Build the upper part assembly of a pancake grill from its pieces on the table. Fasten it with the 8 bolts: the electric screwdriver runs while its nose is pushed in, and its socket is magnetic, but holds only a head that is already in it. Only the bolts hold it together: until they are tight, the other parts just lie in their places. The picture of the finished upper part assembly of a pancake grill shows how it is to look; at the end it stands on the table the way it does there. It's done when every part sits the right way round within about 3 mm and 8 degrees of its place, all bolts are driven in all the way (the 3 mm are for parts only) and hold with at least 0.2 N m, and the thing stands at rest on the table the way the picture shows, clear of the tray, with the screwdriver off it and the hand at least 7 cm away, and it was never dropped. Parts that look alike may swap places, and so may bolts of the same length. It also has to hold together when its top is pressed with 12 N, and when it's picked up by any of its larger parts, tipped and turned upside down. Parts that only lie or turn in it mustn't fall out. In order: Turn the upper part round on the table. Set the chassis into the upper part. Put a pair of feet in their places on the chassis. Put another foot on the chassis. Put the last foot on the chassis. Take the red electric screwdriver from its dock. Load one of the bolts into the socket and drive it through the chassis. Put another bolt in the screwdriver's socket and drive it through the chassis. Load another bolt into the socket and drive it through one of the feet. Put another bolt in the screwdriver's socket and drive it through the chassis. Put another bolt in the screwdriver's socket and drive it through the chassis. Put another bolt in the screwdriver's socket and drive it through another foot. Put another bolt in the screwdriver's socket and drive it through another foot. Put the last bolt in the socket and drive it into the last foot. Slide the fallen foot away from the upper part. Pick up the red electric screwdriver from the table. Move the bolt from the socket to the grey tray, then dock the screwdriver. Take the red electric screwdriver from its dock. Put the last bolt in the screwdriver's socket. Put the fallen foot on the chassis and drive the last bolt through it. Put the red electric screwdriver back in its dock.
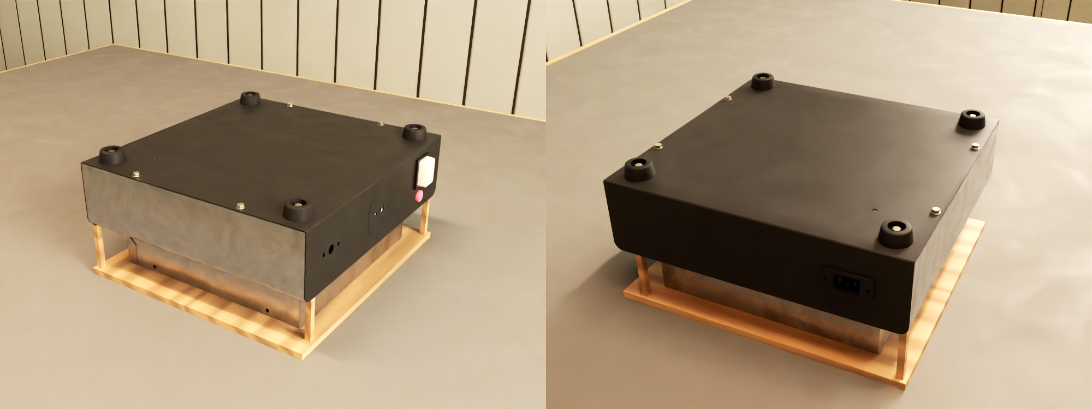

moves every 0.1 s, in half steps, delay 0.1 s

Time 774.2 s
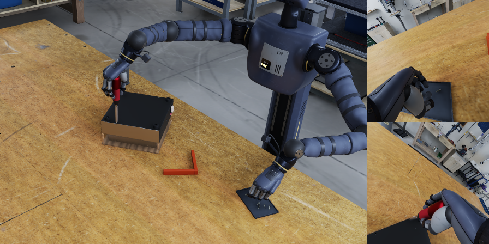C533 R450727634503600502417503444021t514526624i524562625m506563625r490543556l478542551e495696721 L582783564479596518563500577002t517466606i518440608m506457574r490460566l479461560e684738601

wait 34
Rt502522493
hold
hold
hold
hold
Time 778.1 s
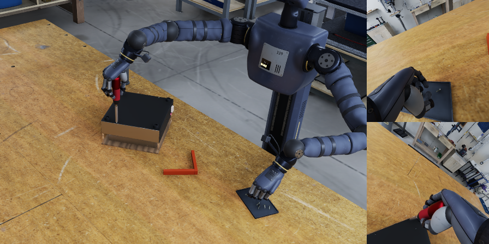C533 R450727634503600502417503444021t515526624i524562625m506563625r490543556l478542551e495696721 L582783564479596518563500577002t517466606i518440608m506457574r490460566l479461560e684738601

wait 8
Rt503525492i498489496m500490496
R500508500t503527491i498488496m500489495
R500512500m500488495
R499514502i498487495
hold
R498512499
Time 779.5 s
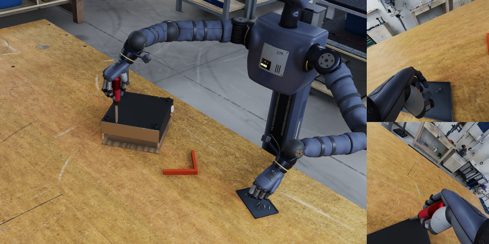C533 R450728634502600502417503444021t515527624i524562625m507563625r490543556l478542551e495697722 L582783564479596518563500577002t517466606i518440608m506457574r490460566l479461560e684738601

hold
Rt503527490i498488496
hold
hold
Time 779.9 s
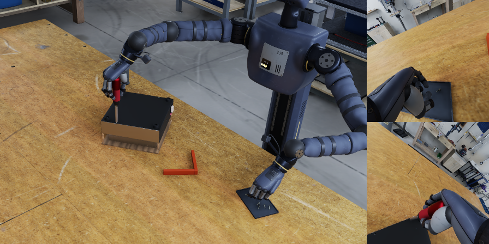C533 R450728634502600502417503444021t515526624i524562625m507563625r490543556l478542551e495697722 L582783564479596518563500577002t517466606i518440608m506457574r490460566l479461560e684738601

hold
hold
hold
hold
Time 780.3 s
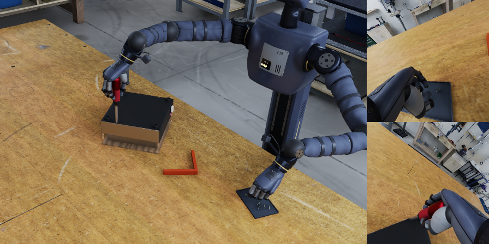C533 R450728634502600502417503444021t515527624i524562625m507563625r490543556l478542551e495697722 L582783564479596518563500577002t517466606i518440608m506457574r490460566l479461560e684738601

R500510500t503526491m499489495
R500512500
hold
hold
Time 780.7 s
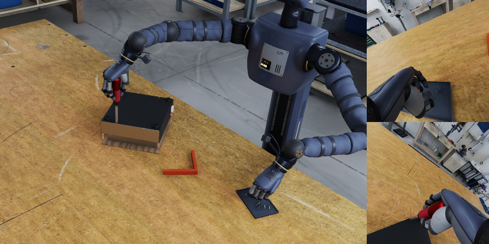C533 R450729634502600502417503444021t515527624i524562625m506563625r490543556l478542551e495697722 L582783564479596518563500577002t517466606i518440608m506457574r490460566l479461560e684738601

hold
R498512499t504527491
hold
hold
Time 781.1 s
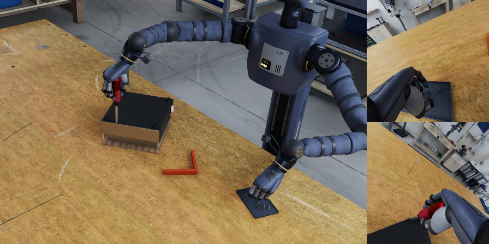C533 R450729634502600502417503444021t515527624i524562625m506563625r490543556l478542551e495697722 L582783564479596518563500577002t517466606i518440608m506457574r490460566l479461560e684738601

hold
R498512499
hold
R500512500
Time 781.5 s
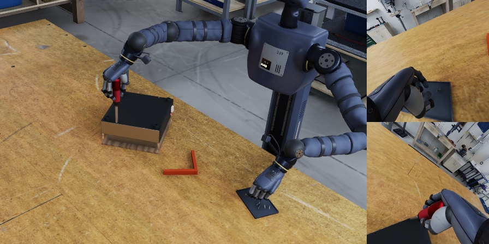C533 R450729634502600502417503444021t515527624i524562625m506563625r490543556l478542551e495697722 L582783564479596518563500577002t517466606i518440608m506457574r490460566l479461560e684738601

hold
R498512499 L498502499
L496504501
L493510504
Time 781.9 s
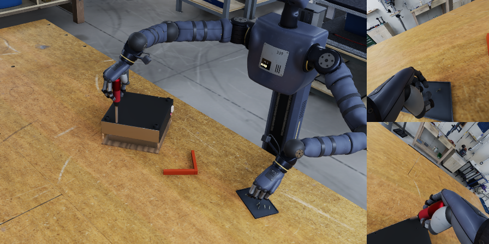C533 R450729634502600502417503444021t515527624i524562625m506563625r490543556l478542551e495697722 L582783564479596518563500577002t517466606i518440608m506457574r490460566l479461560e684738601

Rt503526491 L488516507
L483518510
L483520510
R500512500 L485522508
